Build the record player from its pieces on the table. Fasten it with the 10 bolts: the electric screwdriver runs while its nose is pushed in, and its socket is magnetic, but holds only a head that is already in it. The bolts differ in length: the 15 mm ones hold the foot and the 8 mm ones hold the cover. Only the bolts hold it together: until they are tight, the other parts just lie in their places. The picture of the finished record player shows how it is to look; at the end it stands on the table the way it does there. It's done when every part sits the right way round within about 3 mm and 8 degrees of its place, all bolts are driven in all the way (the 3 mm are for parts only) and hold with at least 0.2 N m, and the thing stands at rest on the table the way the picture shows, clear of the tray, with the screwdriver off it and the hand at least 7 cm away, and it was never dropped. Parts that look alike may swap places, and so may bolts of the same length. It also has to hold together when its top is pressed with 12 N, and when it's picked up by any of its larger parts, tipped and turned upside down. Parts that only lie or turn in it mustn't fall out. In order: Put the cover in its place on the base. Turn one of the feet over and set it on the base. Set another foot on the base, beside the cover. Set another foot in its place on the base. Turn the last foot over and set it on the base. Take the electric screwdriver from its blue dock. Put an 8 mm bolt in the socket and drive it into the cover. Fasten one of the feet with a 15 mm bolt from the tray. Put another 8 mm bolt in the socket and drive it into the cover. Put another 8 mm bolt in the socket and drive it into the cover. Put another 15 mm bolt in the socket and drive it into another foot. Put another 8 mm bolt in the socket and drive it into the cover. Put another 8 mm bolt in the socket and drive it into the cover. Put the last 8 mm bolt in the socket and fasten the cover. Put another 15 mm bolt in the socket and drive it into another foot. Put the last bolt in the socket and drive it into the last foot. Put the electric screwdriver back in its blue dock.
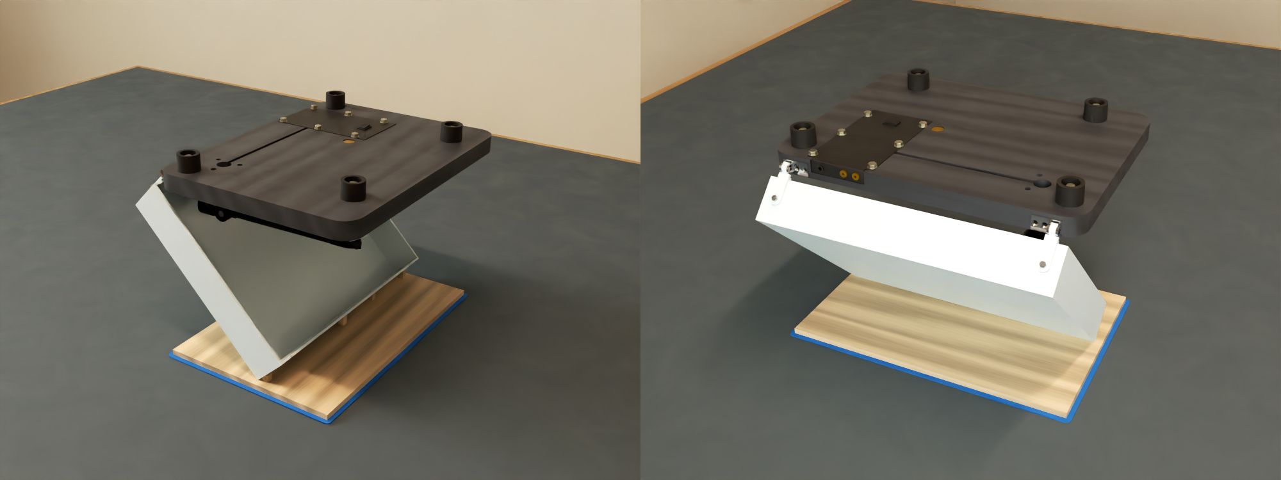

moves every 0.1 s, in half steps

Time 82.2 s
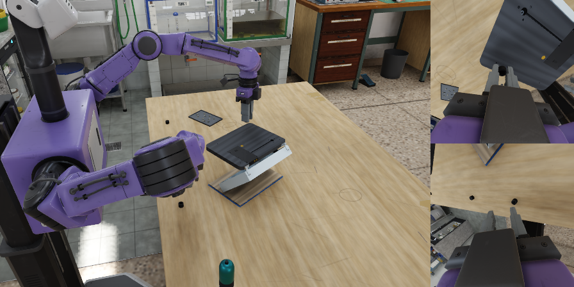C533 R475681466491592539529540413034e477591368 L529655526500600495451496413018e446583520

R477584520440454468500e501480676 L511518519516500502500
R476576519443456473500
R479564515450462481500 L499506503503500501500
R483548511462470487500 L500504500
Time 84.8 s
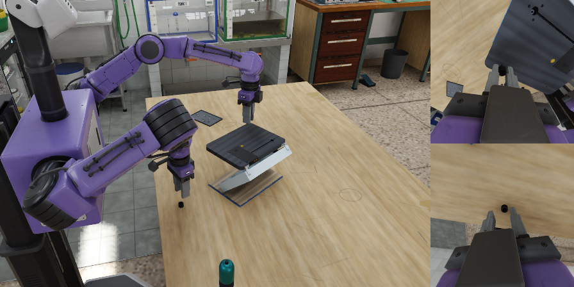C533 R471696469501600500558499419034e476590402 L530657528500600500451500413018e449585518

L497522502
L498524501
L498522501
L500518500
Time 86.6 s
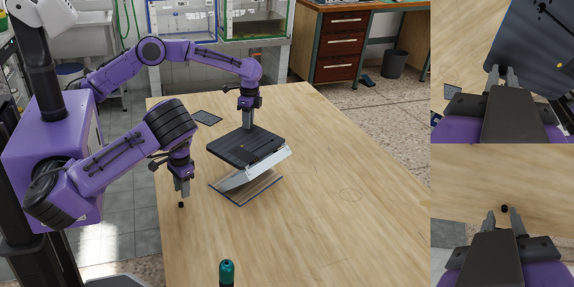C533 R471696469501600500558499419034e476590402 L530663528500600500451500413018e449587519

L499506498
L499506498
hold
L500500500
hold
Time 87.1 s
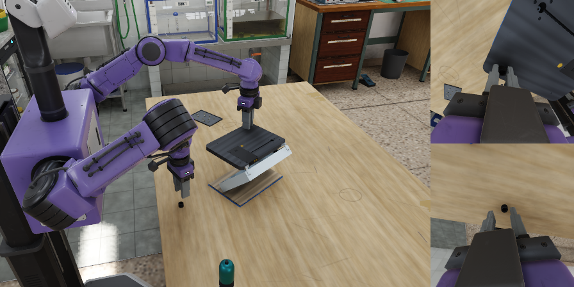C533 R471696469501600500558499419034e476590402 L530663528500600500451500413018e449587519

hold
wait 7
L497500499
hold
hold
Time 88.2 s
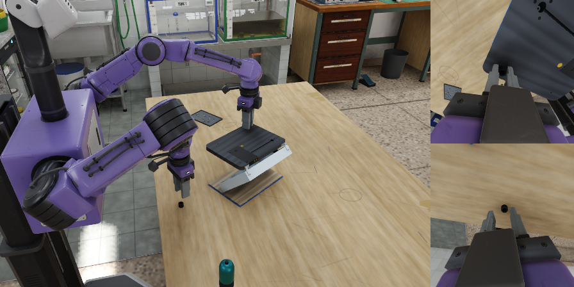C533 R471696469501600500558499419034e476590402 L529663528500600500451500413018e449587519

hold
L500500500
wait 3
L500500500500500500514
L500500500500500500512
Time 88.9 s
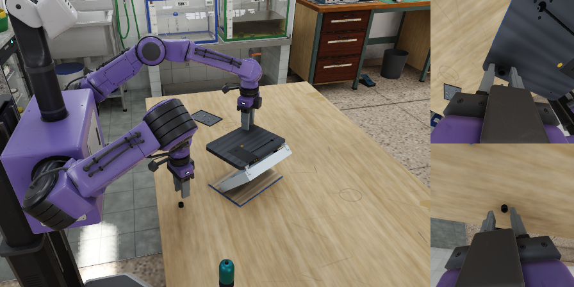C533 R471696469501600500558499419034e476590402 L529663528500600500451500413032e449587519

hold
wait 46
R499504498 L500494500
R495510496 L500488500
R492522491 L498478504
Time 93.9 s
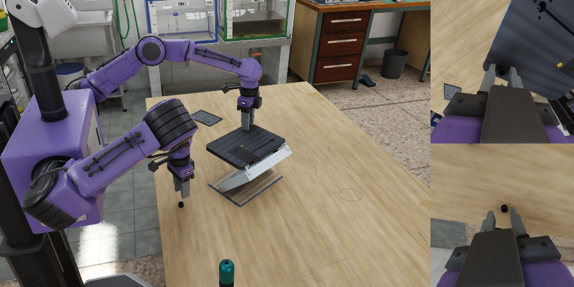C533 R471696469501600500558499419034e476590403 L529663528500600500451500413030e449587519

R488532489 L491468508500496500504
R487542487 L477464523500490500500
R488548489 L459466540500484500500
R492546491 L436478563500476500500
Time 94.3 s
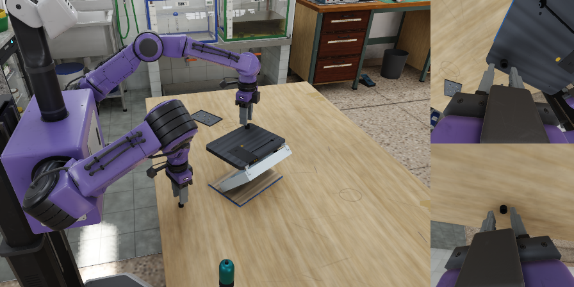C533 R469701467501600500558499419034e476592404 L527658531500600500454500411034e447583520

R497538495e508522512 L418492582500470500500
R499526498 L406508596500464500500
R500516500 L398518599501462502500
R500510500 L396526600501460502500
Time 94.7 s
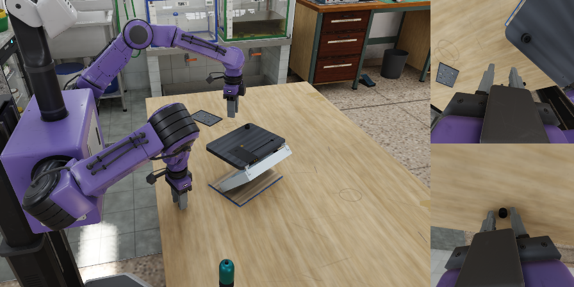C533 R468707467501600500558499419034e477594406 L514658544500600500470500405034e438575525

L397530597499460503500
L398534599498460501500
L397538601498462501500
L400540602500462500500
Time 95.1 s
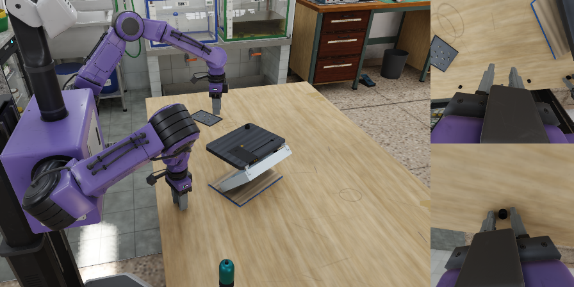C533 R468707467501600500558499419034e477595406 L498663559500600499490499400034e429570531

L402540601501462502500
L401540599501462502500
L402540598501462502500
L401542599500462500500
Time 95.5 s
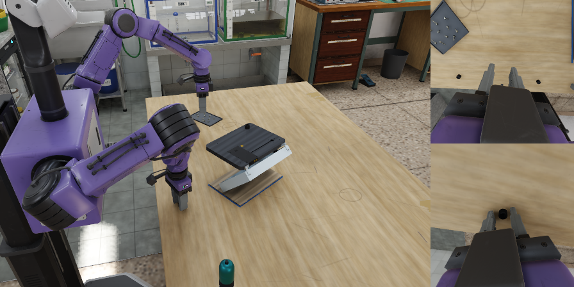C533 R468707467501600500558500419034e477595406 L483669574500600499510499401034e423570538

L400544602500462500500
L401546599500462500500
L401548596501462502500
L402550594501462502500
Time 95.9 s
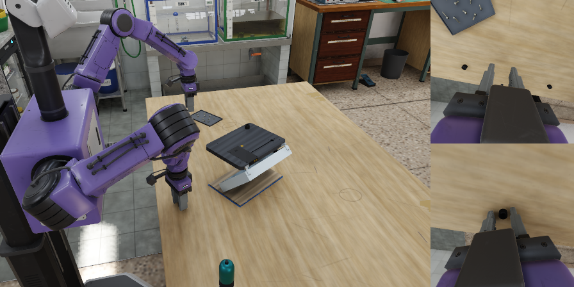C533 R468707467501600500558500419034e477595406 L468676589500600499530499405034e418572545

L398552591501464502500
L398556591501464502500
L401562592501464502500
L412562587503466501500
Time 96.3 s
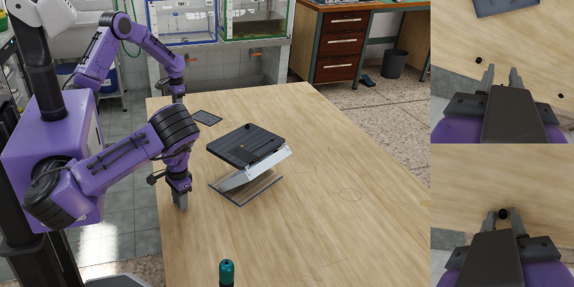C533 R468707467501600500558500419034e477595406 L453684603500600499548499412034e415576552

L422562577502468499500
L440550561502476499500
L454538543500482500500
L472524526
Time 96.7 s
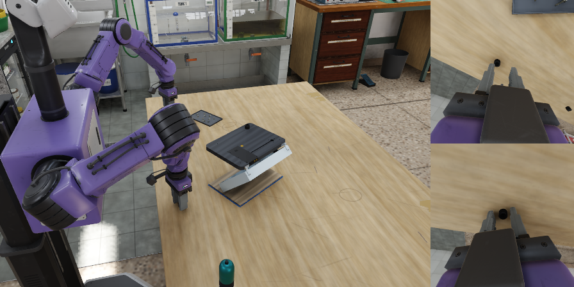C533 R468707467501600500558499419034e477595406 L442693613500600499560499420034e412583559

hold
hold
hold
hold
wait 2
